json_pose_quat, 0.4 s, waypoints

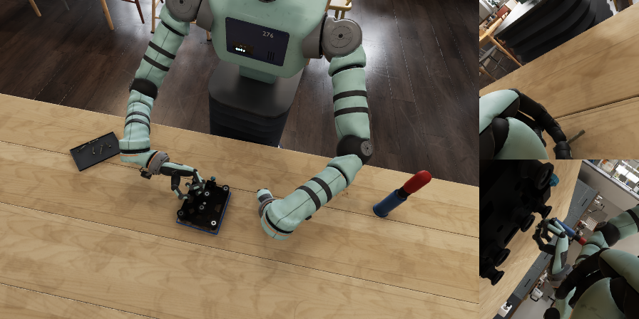R 574 -10 880, 69 68 -25, -70 71 1, 6, tips 15 26 90, 15 52 92, 5 37 62. L 486 177 781, -9 8 -99, 77 64 -1, 0, tips 15 -33 90, 16 -45 91, 6 -38 55. Base. Camera 846 158 1554, -53 -12 -84, -32 94 7
{"right": {"position": [0.574, -0.010, 0.880], "rotation": [0.565, -0.296, 0.733, 0.237], "gripper": 0.006, "thumb": [0.015, 0.026, 0.090], "index": [0.015, 0.052, 0.092], "middle": [0.005, 0.037, 0.062]}, "left": {"position": [0.486, 0.177, 0.781], "rotation": [0.057, -0.424, -0.904, -0.018], "gripper": 0.000, "thumb": [0.015, -0.033, 0.090], "index": [0.016, -0.045, 0.091], "middle": [0.006, -0.038, 0.055]}, "base": [0.000, 0.000, 0.000]}

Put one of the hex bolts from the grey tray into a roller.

{"right": {"position": [0.600, 0.011, 0.881], "rotation": [0.479, -0.121, 0.844, 0.209], "thumb": [0.015, 0.026, 0.091]}, "left": {"position": [0.531, 0.128, 0.825], "rotation": [-0.104, -0.366, -0.924, 0.047], "thumb": [0.015, -0.035, 0.089], "index": [0.016, -0.043, 0.090]}}
